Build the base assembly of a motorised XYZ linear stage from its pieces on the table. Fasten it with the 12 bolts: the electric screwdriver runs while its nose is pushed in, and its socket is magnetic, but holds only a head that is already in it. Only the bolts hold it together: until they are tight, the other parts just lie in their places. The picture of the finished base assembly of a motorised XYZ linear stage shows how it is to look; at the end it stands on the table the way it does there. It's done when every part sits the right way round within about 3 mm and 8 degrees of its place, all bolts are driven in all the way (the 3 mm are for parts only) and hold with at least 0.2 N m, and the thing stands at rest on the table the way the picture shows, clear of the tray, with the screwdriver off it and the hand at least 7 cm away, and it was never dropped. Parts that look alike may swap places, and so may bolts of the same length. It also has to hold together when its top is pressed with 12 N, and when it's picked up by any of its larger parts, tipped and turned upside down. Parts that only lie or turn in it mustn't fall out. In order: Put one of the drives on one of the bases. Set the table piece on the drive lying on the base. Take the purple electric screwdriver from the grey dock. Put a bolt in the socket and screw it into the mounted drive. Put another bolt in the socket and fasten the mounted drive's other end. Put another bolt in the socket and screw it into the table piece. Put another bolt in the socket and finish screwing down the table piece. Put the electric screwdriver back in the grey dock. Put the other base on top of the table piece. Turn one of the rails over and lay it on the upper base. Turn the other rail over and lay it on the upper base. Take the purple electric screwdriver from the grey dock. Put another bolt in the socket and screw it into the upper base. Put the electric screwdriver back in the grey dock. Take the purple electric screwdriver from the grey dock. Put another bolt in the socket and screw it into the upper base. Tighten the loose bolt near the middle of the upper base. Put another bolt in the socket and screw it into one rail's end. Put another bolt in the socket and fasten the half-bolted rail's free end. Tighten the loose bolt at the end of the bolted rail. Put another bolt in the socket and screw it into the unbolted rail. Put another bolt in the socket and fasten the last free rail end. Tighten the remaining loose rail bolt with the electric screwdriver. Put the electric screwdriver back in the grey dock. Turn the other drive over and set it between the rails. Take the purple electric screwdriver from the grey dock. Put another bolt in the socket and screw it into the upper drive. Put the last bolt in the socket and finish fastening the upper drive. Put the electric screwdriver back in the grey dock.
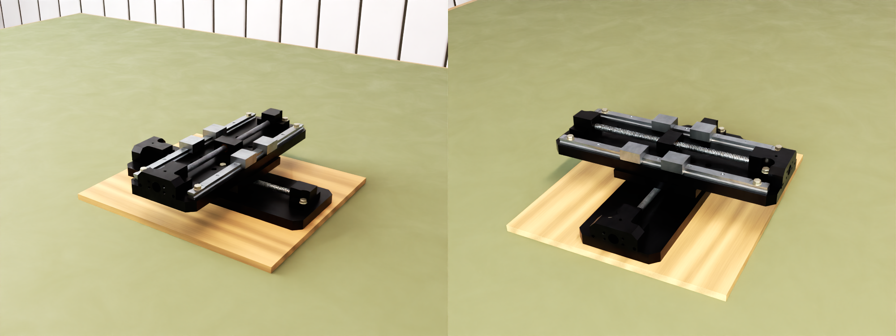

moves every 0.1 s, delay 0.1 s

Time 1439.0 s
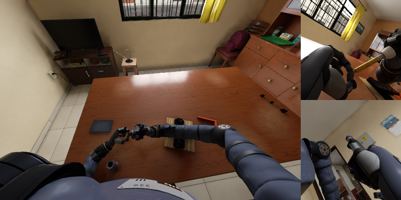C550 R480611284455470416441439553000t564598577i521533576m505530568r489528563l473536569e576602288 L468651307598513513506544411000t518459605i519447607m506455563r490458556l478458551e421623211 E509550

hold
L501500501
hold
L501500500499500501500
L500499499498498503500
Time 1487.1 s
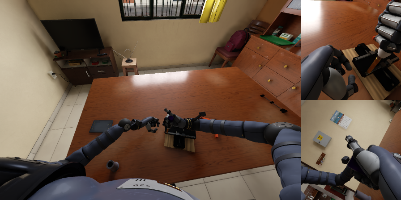C550 R515617306427475436436492576000t564597578i521533575m505530567r489528562l473535569e609582280 L510655319572561468459500409003t517466607i518440608m506457574r490459566l479461559e407624257 E509550

R503497496502500502500
R504497498501500502500
R504498501499500502500
R501497503
R498498503499500499500
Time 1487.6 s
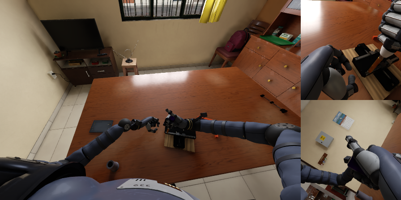C550 R516617305428474436436489576000t564597578i521533575m505530567r489528562l473535569e610582280 L510655319572561468459500409003t517466607i518440608m506457574r490459566l479461559e407624257 E509550

R498498502499500498500
R499499500
hold
hold
hold
hold
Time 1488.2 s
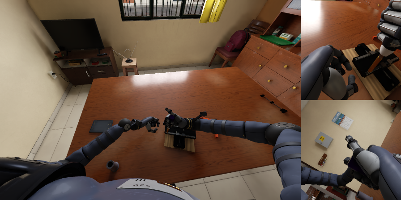C550 R516616306428473436436491576000t564597578i521533575m505530567r489528562l473535569e610582280 L510655319572561468459500409003t517466607i518440608m506457574r490459566l479461559e407624257 E509550

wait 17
R499497499
R499494499501500499500
R499490499
R500488499
R500484500
R500481500
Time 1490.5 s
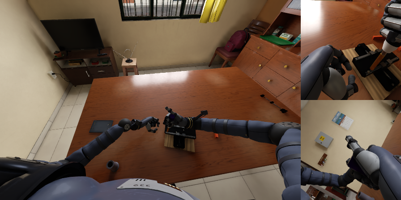C550 R516612306428474436436491576000t564597578i521533575m505530567r489528562l473535569e612580279 L510655319572561468459500409003t517466607i518440608m506457574r490459566l479461559e407624257 E509550

R500483500
R500488500e503491501
R500493500
hold
hold
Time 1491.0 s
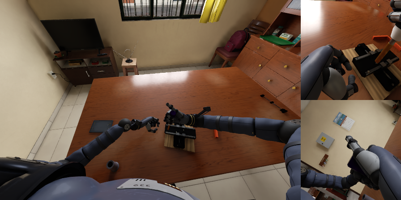C550 R516605306428474436436491576000t564597578i521533575m505530567r489528562l473535569e614575279 L510655319572561468459500409003t517466607i518440608m506457574r490459566l479461559e407624257 E509550

hold
hold
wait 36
R506499501501501500500 L495498500500499501500t500506502i499495500
R523499506501505500500 L480495500500496505500t499513500i498486499
R540499511500509500500 L465493501500493508500t500505501i499496500
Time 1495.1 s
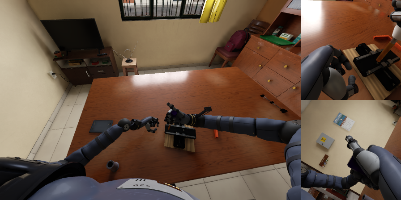C550 R518605306427474437437490577000t564597578i521533576m505530567r489528562l473535569e614575279 L509654319572562469460499408007t517469608i518437608m506457574r490459566l479461559e407624257 E509550

R547499512500510500500 L456495502501491510500t499508499i499492500
R547500511500509500500 L453498503501490511500t498512504i498488506
R546500512500509500500 L451501502500490512500t497517511i498479516
R546500513500510500500e512492483 L451502502499491512500t499518516i499483516
R548499512501510500500 L453501502499491511500t502511512i500491509
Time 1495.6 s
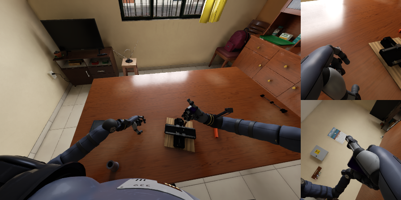C550 R542605314417474451452491587000t564597578i521533575m505530567r489528561l473535569e624572267 L484654321562576481478494403039t515489615i515413621m506457574r490459566l479461559e395618248 E509550

R549499512501509500500 L454500503499491511500
R548499512500509500500 L453500503498490512500t500500501
R545499512500509500500 L453500503498490512500t500501500
R540500511500509500500 L452501503498491512500t499501500
R533500509500507500500 L452501503497491511500t499501500
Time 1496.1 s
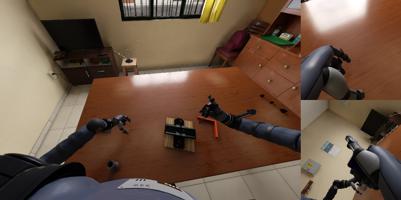C550 R567606321409474467468491594000t564597578i521533575m505530567r489528561l473535569e628569259 L458654322548587488497488401049t516497624i515409625m506457574r490459566l479461559e384609241 E509550

R523500506500505500500 L452500504496490511500
R514500503 L452500504496490511500
L453500503496491511500
L453501504496491511500
R499499500 L452502505495490511500
